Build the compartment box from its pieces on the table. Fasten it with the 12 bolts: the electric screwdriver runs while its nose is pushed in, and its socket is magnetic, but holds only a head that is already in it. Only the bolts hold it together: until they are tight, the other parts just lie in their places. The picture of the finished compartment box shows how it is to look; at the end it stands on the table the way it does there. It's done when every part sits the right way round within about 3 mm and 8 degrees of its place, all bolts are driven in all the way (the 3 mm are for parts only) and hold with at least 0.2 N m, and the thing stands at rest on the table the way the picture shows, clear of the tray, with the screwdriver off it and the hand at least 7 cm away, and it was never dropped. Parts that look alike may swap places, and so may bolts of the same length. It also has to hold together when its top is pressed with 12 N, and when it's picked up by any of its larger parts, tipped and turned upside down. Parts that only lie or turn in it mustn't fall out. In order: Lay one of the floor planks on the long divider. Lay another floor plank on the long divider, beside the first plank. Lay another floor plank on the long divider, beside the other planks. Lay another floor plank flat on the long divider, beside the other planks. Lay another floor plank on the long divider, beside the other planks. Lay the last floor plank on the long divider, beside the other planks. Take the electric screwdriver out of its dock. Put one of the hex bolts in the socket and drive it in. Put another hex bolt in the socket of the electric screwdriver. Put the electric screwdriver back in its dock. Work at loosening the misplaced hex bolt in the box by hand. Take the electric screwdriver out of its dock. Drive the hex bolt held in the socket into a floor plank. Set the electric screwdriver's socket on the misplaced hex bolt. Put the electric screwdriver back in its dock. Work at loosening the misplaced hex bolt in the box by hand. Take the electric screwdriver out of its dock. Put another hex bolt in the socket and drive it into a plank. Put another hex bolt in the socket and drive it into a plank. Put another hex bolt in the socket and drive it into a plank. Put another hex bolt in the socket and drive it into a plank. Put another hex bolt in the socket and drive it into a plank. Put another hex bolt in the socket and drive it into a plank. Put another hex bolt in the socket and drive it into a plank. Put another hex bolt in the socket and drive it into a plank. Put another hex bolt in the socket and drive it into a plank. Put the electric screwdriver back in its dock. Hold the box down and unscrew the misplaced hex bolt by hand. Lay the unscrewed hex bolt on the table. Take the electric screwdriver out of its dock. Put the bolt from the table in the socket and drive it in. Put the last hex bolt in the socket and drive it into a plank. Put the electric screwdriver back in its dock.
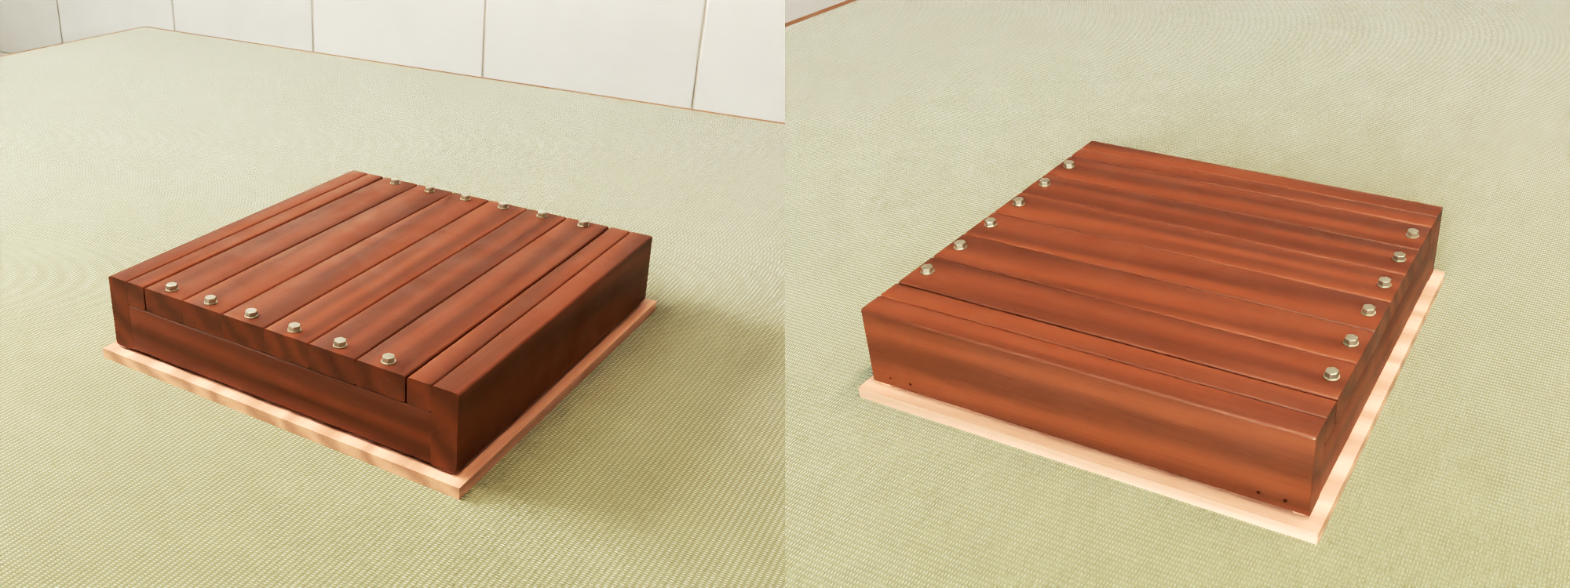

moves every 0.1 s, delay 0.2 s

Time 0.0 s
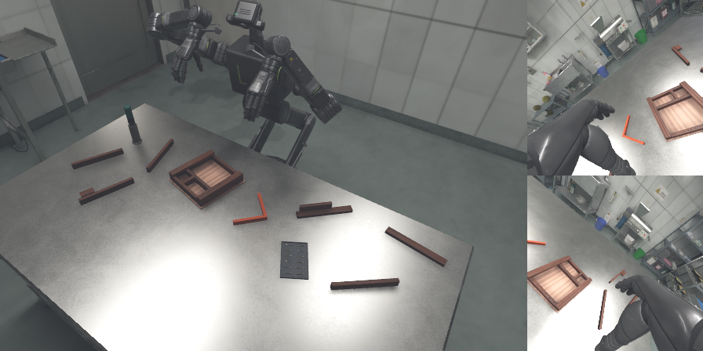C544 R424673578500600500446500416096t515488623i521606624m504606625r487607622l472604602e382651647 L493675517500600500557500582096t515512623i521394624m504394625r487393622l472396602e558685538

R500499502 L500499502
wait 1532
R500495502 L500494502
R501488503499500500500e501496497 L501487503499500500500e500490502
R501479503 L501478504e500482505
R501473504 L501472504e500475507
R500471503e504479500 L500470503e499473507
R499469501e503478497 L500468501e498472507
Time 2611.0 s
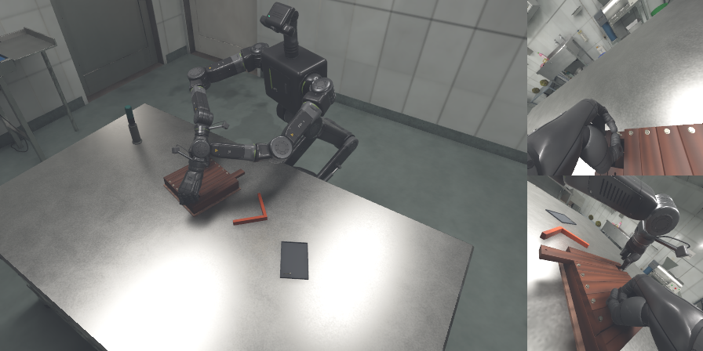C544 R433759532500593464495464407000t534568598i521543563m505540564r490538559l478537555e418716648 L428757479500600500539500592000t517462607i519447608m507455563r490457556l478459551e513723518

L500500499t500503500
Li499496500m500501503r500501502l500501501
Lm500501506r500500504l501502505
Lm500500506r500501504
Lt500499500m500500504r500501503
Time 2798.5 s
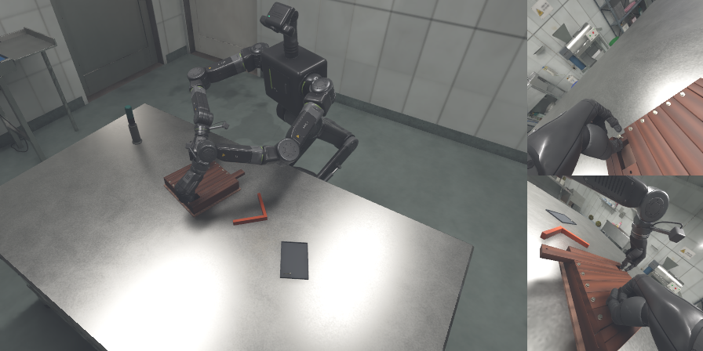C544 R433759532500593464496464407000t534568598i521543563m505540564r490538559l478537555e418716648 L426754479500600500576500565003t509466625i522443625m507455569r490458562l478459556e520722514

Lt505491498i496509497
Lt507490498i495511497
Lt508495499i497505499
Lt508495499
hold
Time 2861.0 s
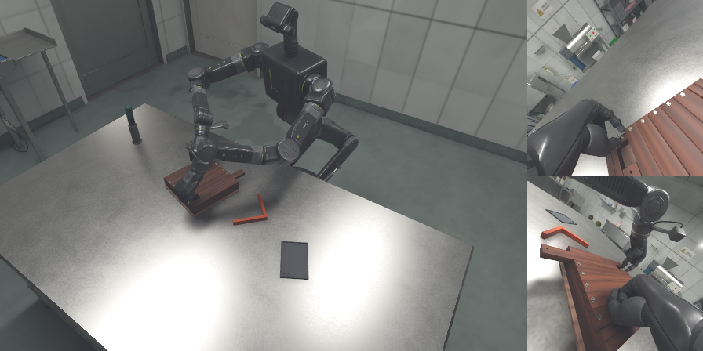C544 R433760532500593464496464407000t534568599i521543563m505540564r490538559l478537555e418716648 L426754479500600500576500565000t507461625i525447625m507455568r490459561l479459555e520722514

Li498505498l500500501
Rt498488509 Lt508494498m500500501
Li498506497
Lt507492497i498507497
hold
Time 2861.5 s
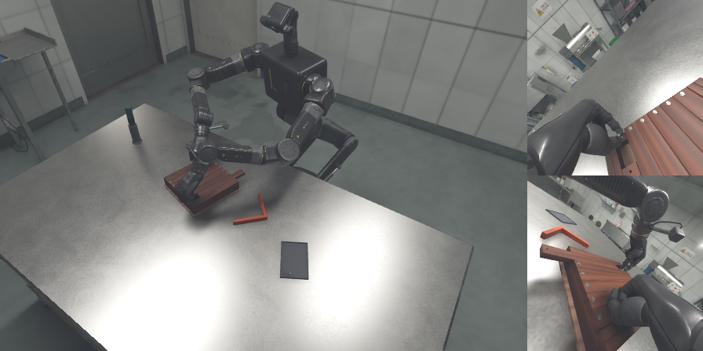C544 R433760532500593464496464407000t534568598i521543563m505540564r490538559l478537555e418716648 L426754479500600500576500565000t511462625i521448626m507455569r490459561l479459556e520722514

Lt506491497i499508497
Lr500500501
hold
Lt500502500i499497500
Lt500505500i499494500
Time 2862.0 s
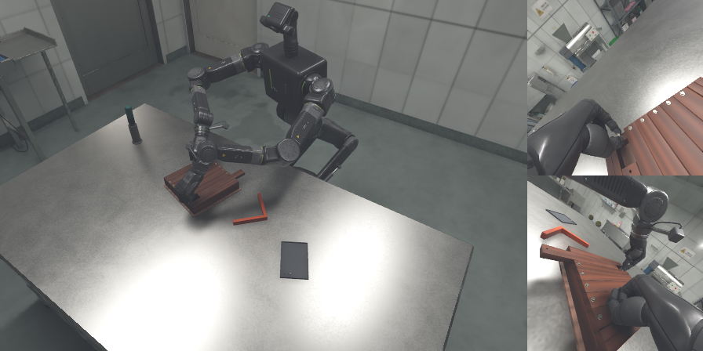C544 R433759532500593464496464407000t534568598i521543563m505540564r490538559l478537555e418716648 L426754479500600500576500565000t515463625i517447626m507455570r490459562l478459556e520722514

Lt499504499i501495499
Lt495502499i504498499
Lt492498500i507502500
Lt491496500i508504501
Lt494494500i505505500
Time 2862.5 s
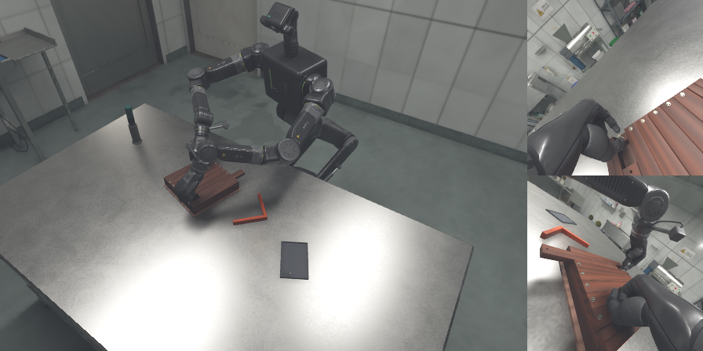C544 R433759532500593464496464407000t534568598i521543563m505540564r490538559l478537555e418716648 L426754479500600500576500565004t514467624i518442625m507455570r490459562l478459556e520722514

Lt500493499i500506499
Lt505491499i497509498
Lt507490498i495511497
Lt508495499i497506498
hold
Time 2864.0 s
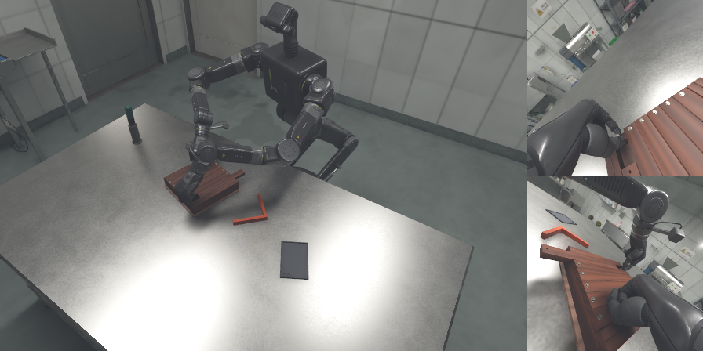C544 R433760532500593464496464407000t534568598i521543563m505540564r490538559l478537555e418716648 L426754479500600500576500565000t517463625i517447625m507455570r490459562l478459556e520722514

Lt496502500i502497500
Lt493499500i506500500
Lt491496500i509503500
Lt492495500i507505500
Lt497494499i502506499
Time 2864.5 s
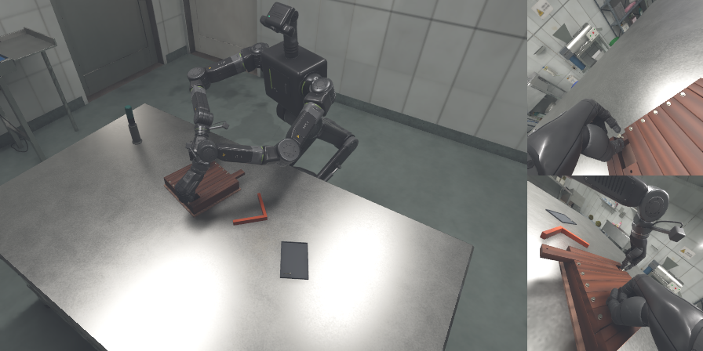C544 R433759532500593464496464407000t534568598i521543563m505540564r490538559l478537555e418716648 L426754479500600500576500565004t512467625i519442625m507455570r490459562l478459556e520722514

Lt503492499i497508498
Lt506490498i495510497
Lt508494499i496506498
hold
Lt508495499
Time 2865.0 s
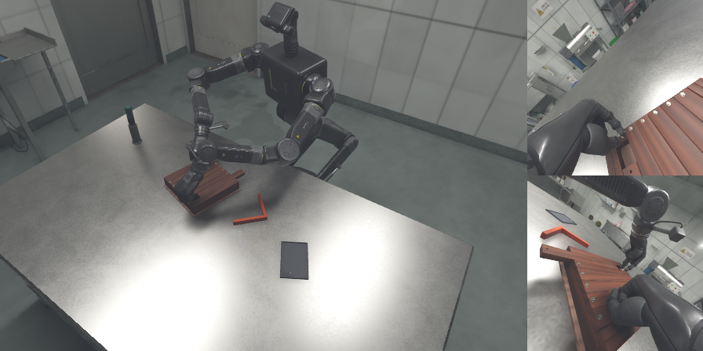C544 R433760532500593464496464407000t534568598i521543563m505540564r490538559l478537555e418716648 L426754479500600500576500565000t508460624i523449625m507455570r490459562l478459556e520722514

Lt507493498i498506498
Lt506492497
Lt506492497i498507497
Lt505491497
Lt505490496
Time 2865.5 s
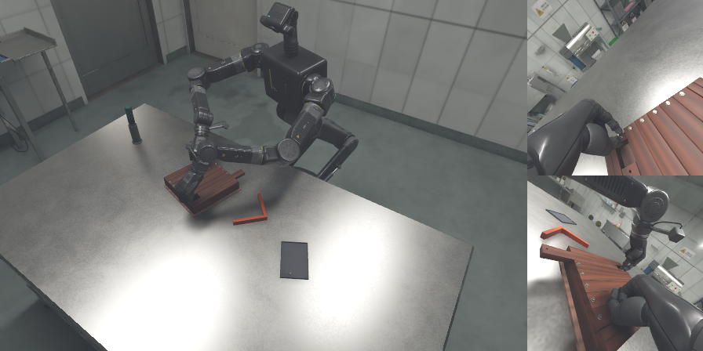C544 R433760532500593464496464407000t534568598i521543563m505540564r490538559l478537555e418716648 L426754480500600500576500565000t513462625i520448626m507455570r490459562l478459556e520722514

Li500508497
Lt500500499i499499500
Lt499503500i498496500
Lt499505500i499495500
Lt498503500i501496500
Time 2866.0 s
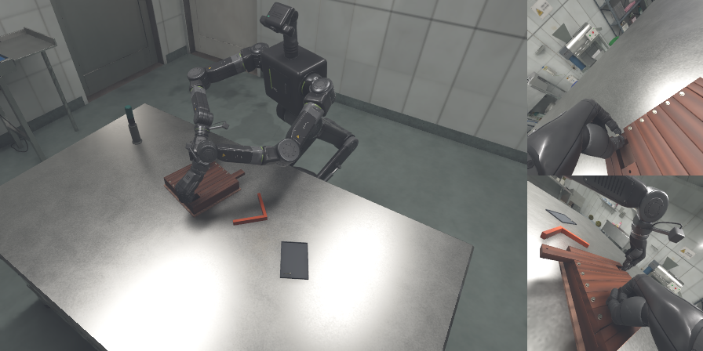C544 R433759532500593464496464407000t534568598i521543563m505540564r490538559l478537555e418716648 L426754480500600500576500565000t517463624i517446626m507455570r490459562l478459556e520722514

Lt494501500i505499500
Lt491497500i508502500
Lt491495500i508505500
Lt495494499i504505499
Lt501493499i499507499
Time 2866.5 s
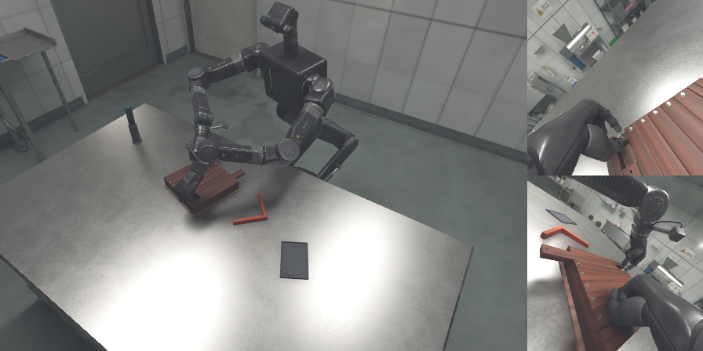C544 R433759532500593464496464407000t534568598i521543563m505540564r490538559l478537555e418716648 L426754479500600500576500565004t512467625i520442626m507455570r490459562l478459556e520722514

Lt505491498i495509497
Lt507490498i495511497
Lt508495499i497505498
Rt498487510 L500499500i498505498
Lt508495499
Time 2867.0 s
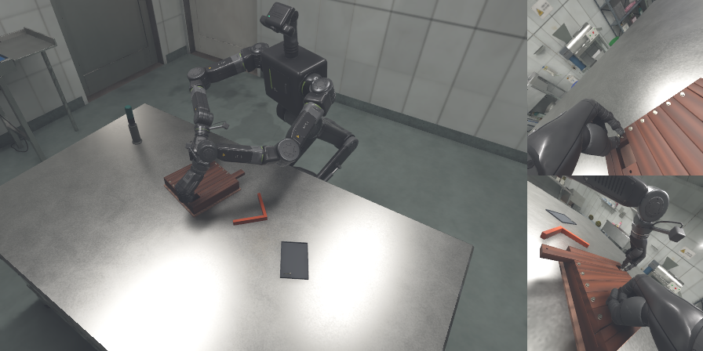C544 R433760532500593464496464407000t534568598i521543563m505540564r490538559l478537555e418716648 L426754479500600500576500565000t508460624i522449625m507455570r490459562l478459556e520722514

Lt507493498i498506497
Li498507497
Lt506491497
Li499508497
hold
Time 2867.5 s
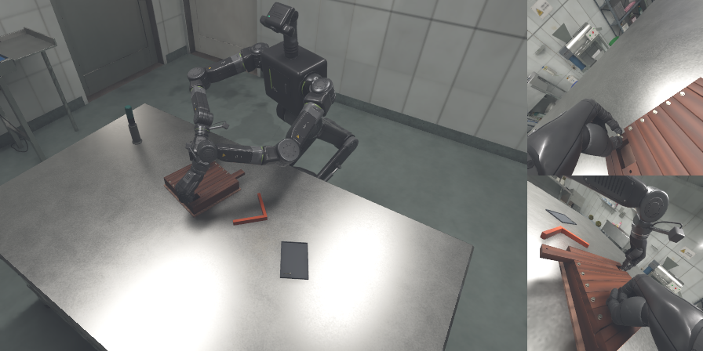C544 R433759532500593464496464407000t534568598i521543563m505540564r490538559l478537555e418716648 L426754479500600500576500565000t512462625i519447625m507455570r490459562l478459556e520722514

Lt505490496
Rt498488509 Lt501502499i499498500
Lt500505500i499495500
Lt499504500i500495500
Lt496502500i503497500
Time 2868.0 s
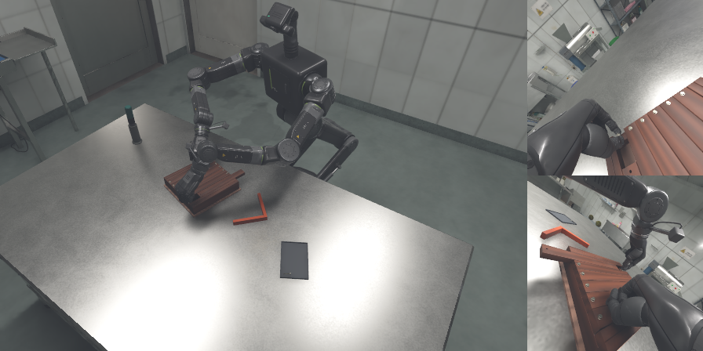C544 R433759532500593464496464407000t534568598i521543563m505540564r490538559l478537555e418716648 L426754479500600500576500565000t516463625i517446626m507455570r490459562l478459556e520722514

Rt498488510 Lt493499500i507501500
Lt491496500i509504500
Lt493494500i506505500
Lt499493499i501506499
Lt504491499i497508498
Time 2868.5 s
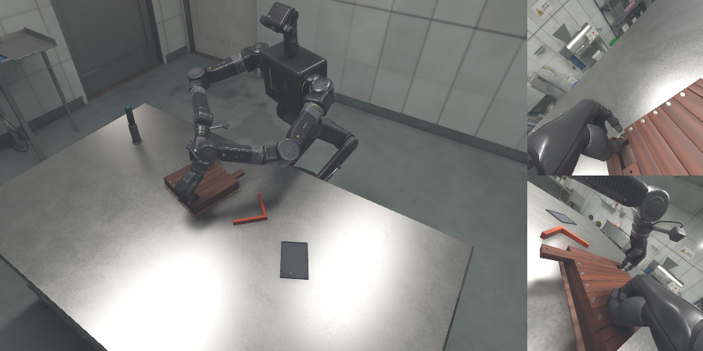C544 R433759532500593464496464407000t534568598i521543563m505540564r490538559l478537555e418716648 L426754479500600500576500565003t510467625i521442626m507455570r490459562l478459556e520722514

Lt507490498i495511497
Lt508494499i496506498
hold
Li498505498
Lt507494498
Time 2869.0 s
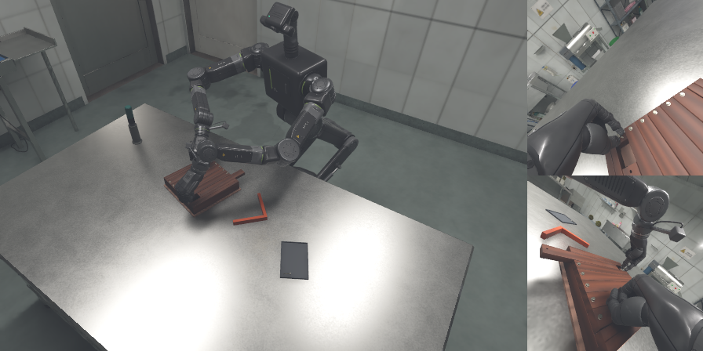C544 R433760532500593464496464407000t534568598i521543563m505540564r490538559l478537555e418716648 L426754479500600500576500565000t509460625i522449625m507455570r490459562l478459556e520722514

Lt507493497i498506497
Rt498488509 Lt507492497i498507497
Lt507491497
Li499508497
hold
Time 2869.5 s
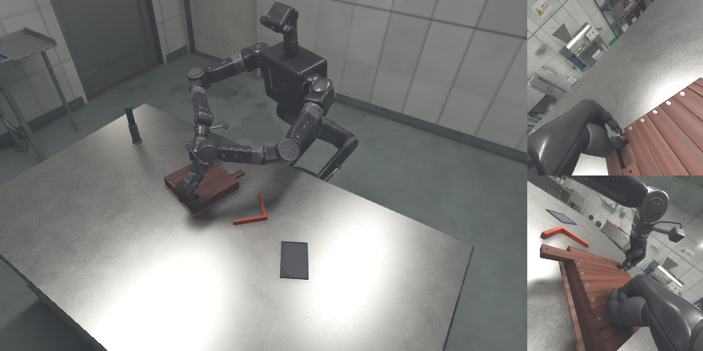C544 R433760532500593464496464407000t534568598i521543563m505540564r490538559l478537555e418716648 L426754479500600500576500565000t512462624i519447626m507455570r490459562l478459556e520722514

Lt502501500i499499500
Lt500504500i499496500
Lt500504499i499495499
Lt498503499i502497499
Lt494500499i505499500
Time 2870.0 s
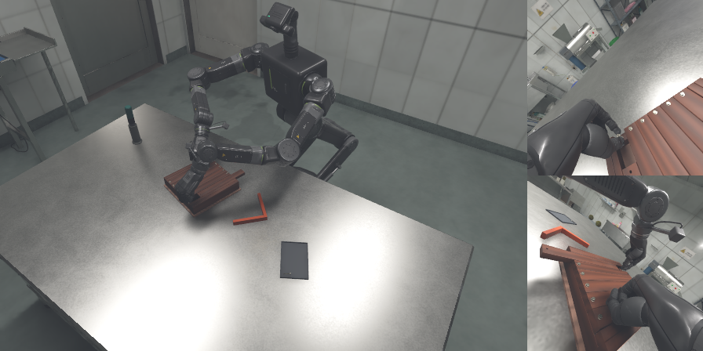C544 R433759532500593464496464407000t534568598i521543563m505540564r490538559l478537555e418716648 L426754479500600500576500565000t515464625i516445626m507455570r490459562l478459556e520722514

Lt491497500i508502501
Lt492495500i508505500
Lt497494500i504506499
Lt502492499i498507498
Lt506491499i495510498
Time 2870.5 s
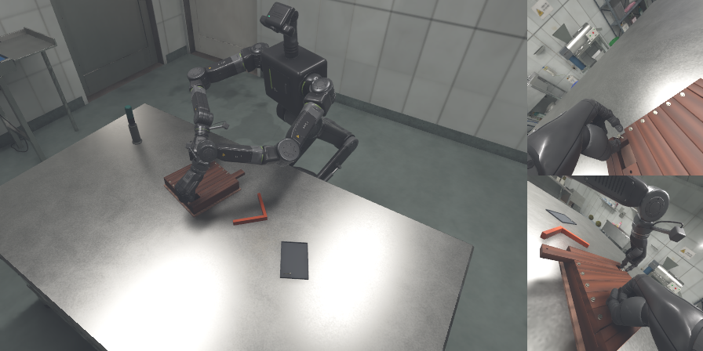C544 R433760532500593464496464407000t534568598i521543563m505540564r490538559l478537555e418716648 L426754479500600500576500565000t507465624i524444626m507455570r490459562l478459556e520722514

Lt507491499i495509498
Lt508495499i497505498
hold
Rt498489510 Lt508494498
Li498506497
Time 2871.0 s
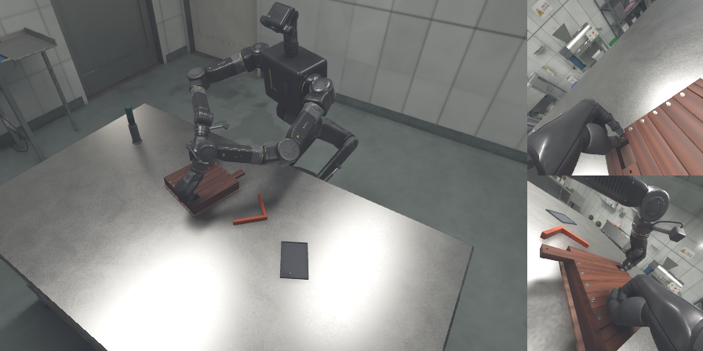C544 R433760532500593464496464407000t534568598i521543563m505540564r490538559l478537555e418716648 L426754479500600500576500565000t509461625i521449626m507455570r490459562l478459556e520722514

Lt507492497i498507497
Lt507491497
Li499508497
hold
hold
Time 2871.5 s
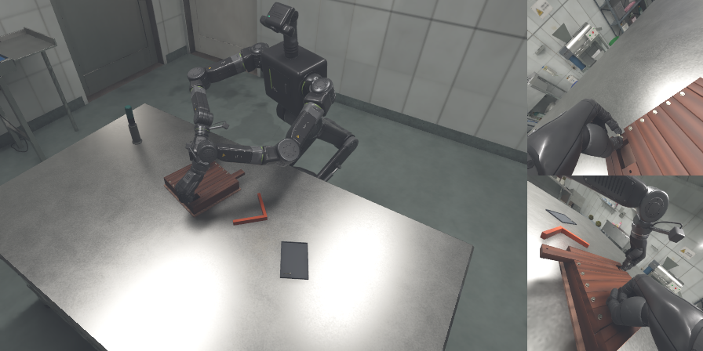C544 R433760532500593464496464407000t534568599i521543563m505540564r490538559l478537555e418716648 L426754479500600500576500565000t513463625i518447625m507455570r490459562l478459556e520722514

Rt498489509 Lt500502499i499497500
Lt500505499i499495500
Lt499504500i501495500
Lt496502500i504498500
Lt492498500i507501500
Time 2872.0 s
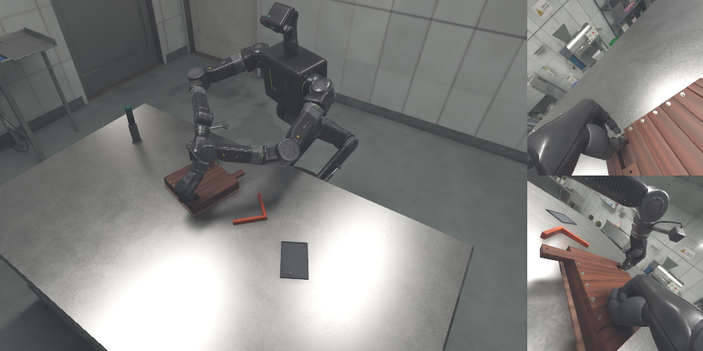C544 R433759532500593464496464407000t534568599i521543563m505540564r490538559l478537555e418716648 L426754479500600500576500565001t515465624i516444625m507455570r490459562l478459556e520722514

Lt491495500i508504500
Lt494494500i505505500
Lt500493499i500506499
Lt505491499i497509498
Lt507491498i495511497
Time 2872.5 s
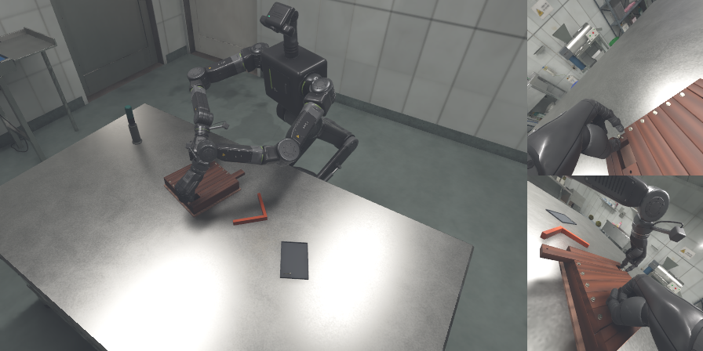C544 R433760532500593464496464407000t534568598i521543563m505540564r490538559l478537555e418716648 L426754479500600500576500565000t507464625i525445626m507455570r490459562l478459556e520722514

Lt508495499i497505498
Lt508495499
Rt498489509
Lt507493498i498506498
Li497506497
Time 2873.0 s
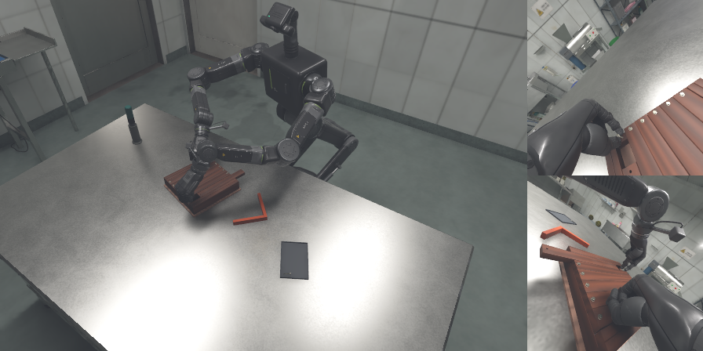C544 R433760532500593464496464407000t534568598i521543563m505540564r490538559l478537555e418716648 L426754479500600500576500565000t510461625i521449625m507455570r490459562l478459556e520722514

Lt506491497i497507497
hold
Lt505490496
hold
Lt500501499i499498500
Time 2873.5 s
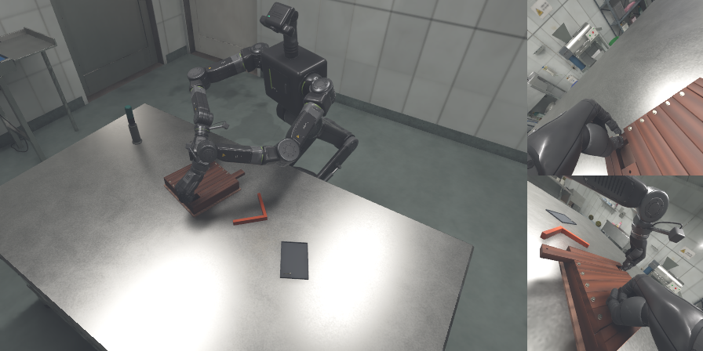C544 R433760532500593464496464407000t534568598i521543563m505540564r490538559l478537555e418716648 L426754480500600500576500565000t514463625i517447625m507455570r490459562l478459556e520722514

Lt499504500i499495500
Lt499504500i500495500
Rt499488509 Lt496502500i502497500
Lt493500500i506500500
Lt491497500i508503500
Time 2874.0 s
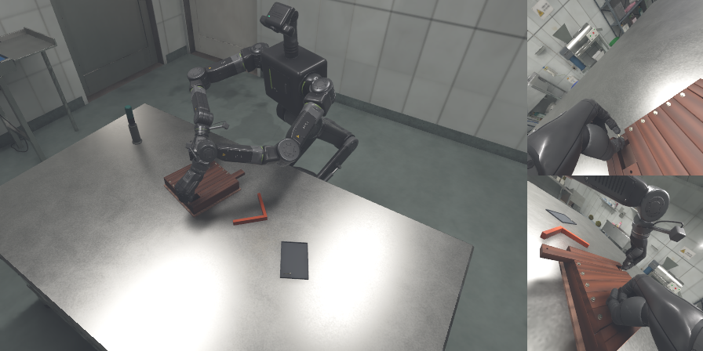C544 R433759532500593464496464407000t534568598i521543563m505540564r490538559l478537555e418716648 L426753479500600500576500565002t516466624i516443625m507455570r490459562l478459556e520722514

Lt492495500i507505500
Lt498494499i503506499
Lt503492499i498508499
Lt507490498i495510497
Lt508494499i495507498
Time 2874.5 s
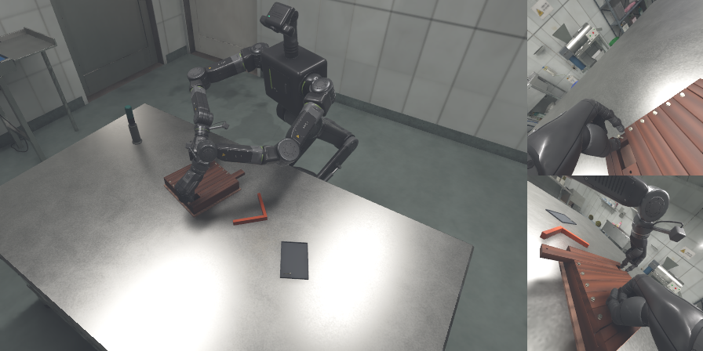C544 R433760532500593464496464407000t534568598i521543563m505540564r490538559l478537555e418716648 L426754479500600500576500565000t507463625i526446625m507455570r490459562l478459556e520722514

hold
Rt498488509 L500499500i498505498
Lt507493498
Lt506492497i498506497
Lt506491497
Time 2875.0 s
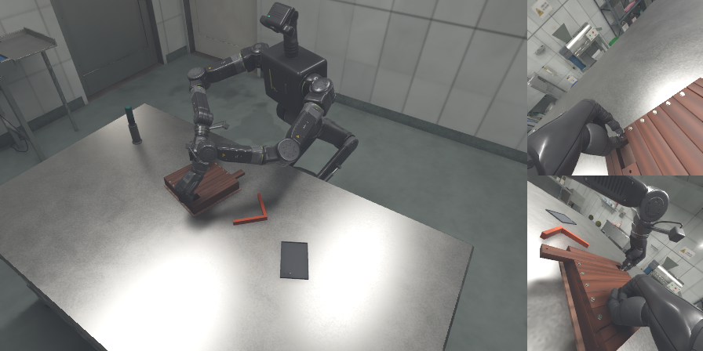C544 R433760532500593464496464407000t534568598i521543563m505540564r490538559l478537555e418716648 L426754479500600500576500565000t511462625i521449626m507455570r490459562l478459556e520722514

Li498507497
Lt505490497
Lt504490496
Rt498489509 Lt500500499i499499500
Lt499503499i499496500
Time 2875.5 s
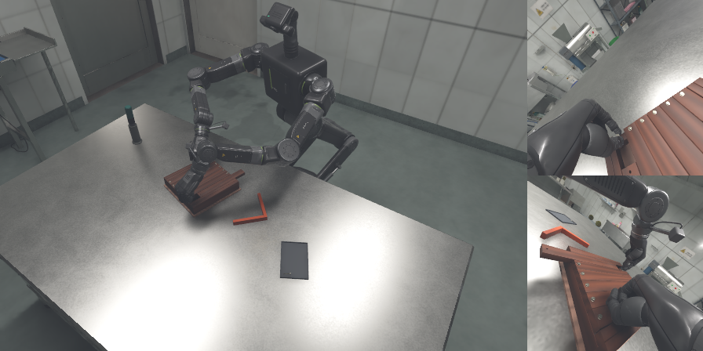C544 R433760532500593464496464407000t534568598i521543563m505540564r490538559l478537555e418716648 L426754479500600500576500565000t515463625i517447625m507455570r490459562l478459556e520722514

Lt499504500i499495500
Lt498503500i501496500
Lt494501500i504498500
Lt491497500i508502500
Lt491495500i508505500
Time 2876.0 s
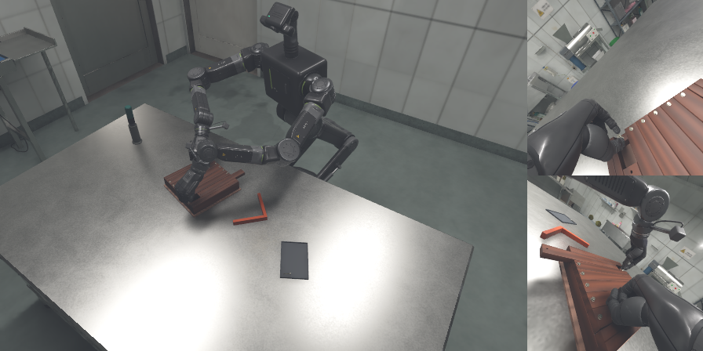C544 R433760532500593464496464407000t534568598i521543563m505540564r490538559l478537555e418716648 L426753479500600500576500565004t515467624i516442625m507455570r490459562l478459556e520722514

Lt496494500i505506500
Lt501493499i499507499
Lt506491498i496509497
Lt507491498i495510497
Rt498489510 Lt508495499i497505498
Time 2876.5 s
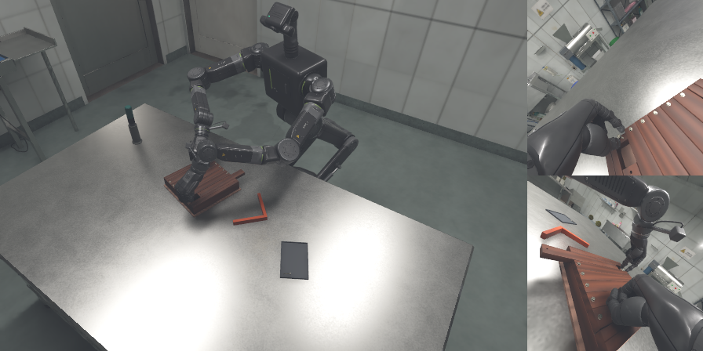C544 R433760532500593464496464407000t534568598i521543563m505540564r490538559l478537555e418716648 L426754479500600500576500565000t507462625i525447626m507455570r490459562l478459556e520722514

hold
hold
Rt498489509 Lt507493498i498506497
Lt507492497
Li498507497
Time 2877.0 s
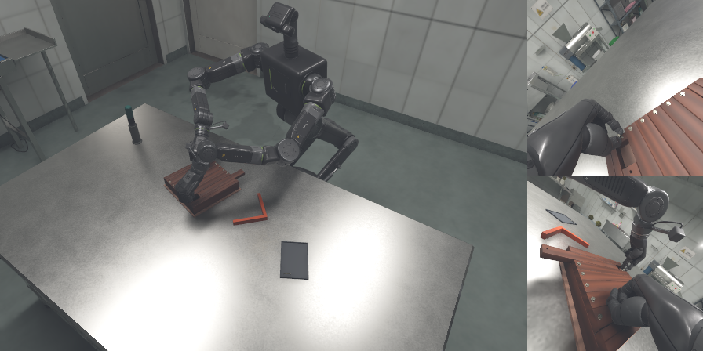C544 R433760532500593464496464407000t534568599i521543563m505540564r490538559l478537555e418716648 L426754479500600500576500565000t511462625i521448625m507455570r490459562l478459556e520722514

Lt506491497i498508497
hold
hold
Lt501502500i500498500
Lt500505500i499495500
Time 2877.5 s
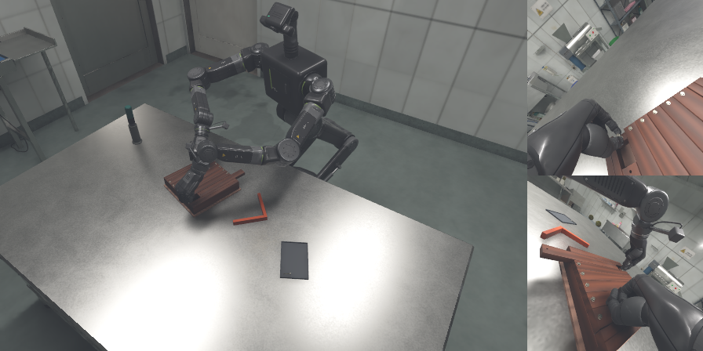C544 R433760532500593464496464407000t534568598i521543563m505540564r490538559l478537555e418716648 L426754479500600500576500565000t515463625i516447625m507455570r490459562l478459556e520722514

Li500495500
Lt496502499i503497500
Lt493499499i507501500
Lt491496500i509504500
Lt493494500i506505500
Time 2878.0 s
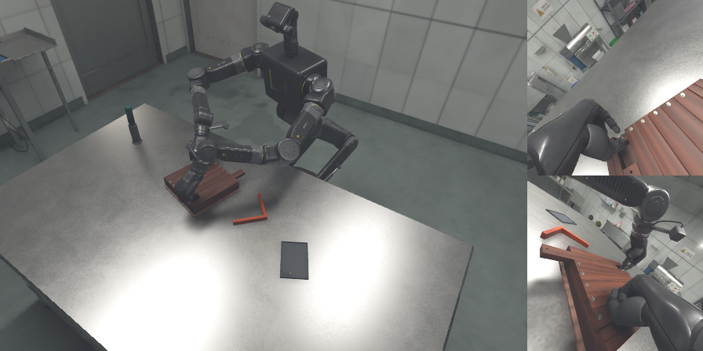C544 R433760532500593464496464407000t534568598i521543563m505540564r490538559l478537555e418716648 L426753479500600500576500565004t514467625i517442625m507455570r490459562l478459556e520722514

Lt499493500i501506499
Lt504491499i497508498
Lt507490498i495510497
Lt508494499i496506498
hold
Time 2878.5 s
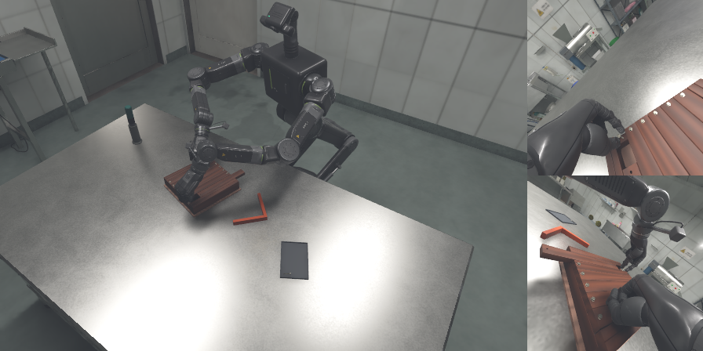C544 R433760532500593464496464407000t534568598i521543563m505540564r490538559l478537555e418716648 L426754479500600500576500565000t508461625i524449625m507455570r490459562l478459556e520722514

Li498505498
Lt507493498
Lt507493497i498506497
Lt507492497i498507497
Lt507491497
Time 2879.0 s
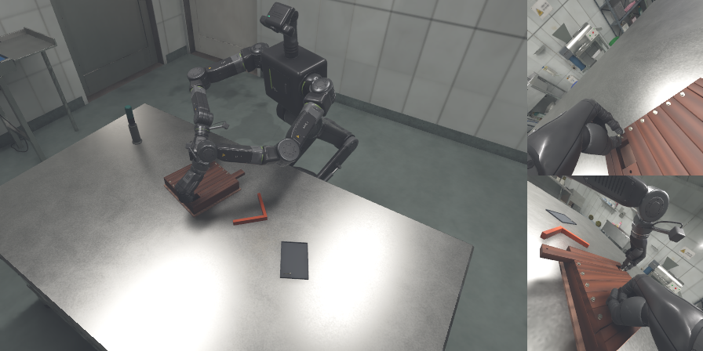C544 R433760532500593464496464407000t534568598i521543563m505540564r490538559l478537555e418716648 L426754479500600500576500565000t510461625i520448626m507455570r490459562l478459556e520722514

hold
hold
Lt501501499i499499500
Lt501504499i499496500
Lt501504500i499495500
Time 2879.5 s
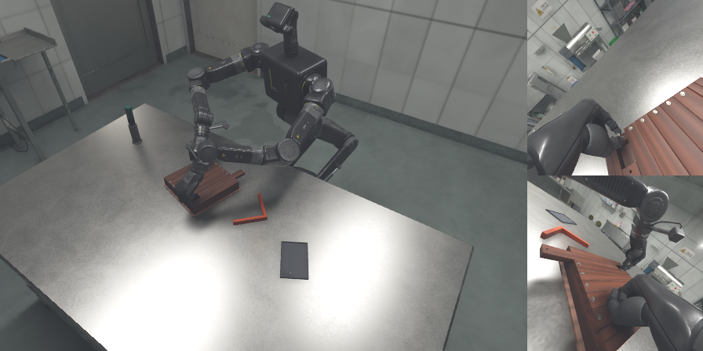C544 R433760532500593464496464407000t534568598i521543563m505540564r490538559l478537555e418716648 L426754479500600500576500565000t515463625i517447625m507455570r490459562l478459556e520722514

Lt498503500i501496500
Lt494500500i505499500
Lt491497500i508503500
Lt492495500i508505500
Lt496494499i503506499
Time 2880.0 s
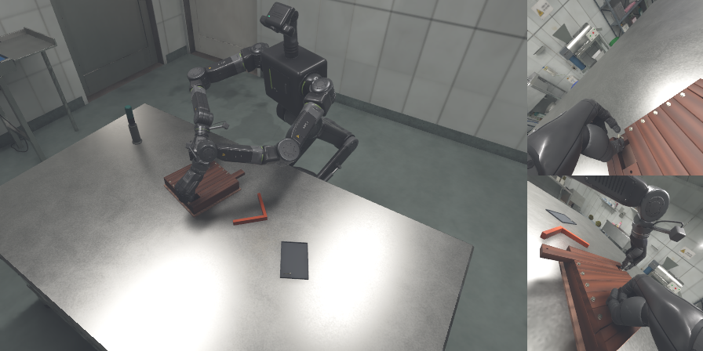C544 R433760532500593464496464407000t534568598i521543563m505540564r490538559l478537555e418716648 L426754479500600500576500565004t514467624i517441626m507455570r490459562l478459556e520722514

Lt502492499i498507498
Lt506490498i495510497
Lt507491498i496509497
Lt508495500i498505499
Lt508495499i498504498
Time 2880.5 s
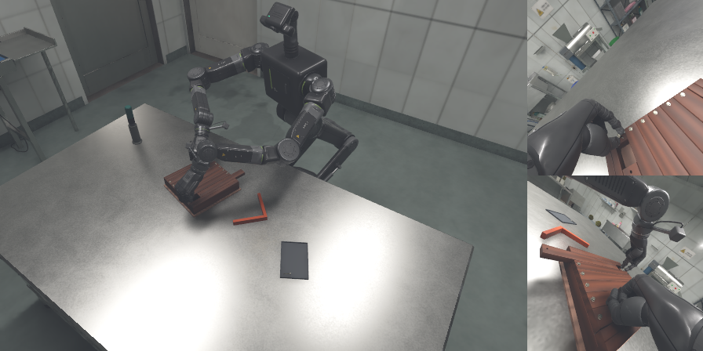C544 R433760532500593464496464407000t534568598i521543563m505540564r490538559l478537555e418716648 L426754479500600500576500565000t508460624i523449625m507455570r490459562l478459556e520722514

Li498505498
L500499500t508493497i498506497
Li498507497
Lt507491497
Li498508497
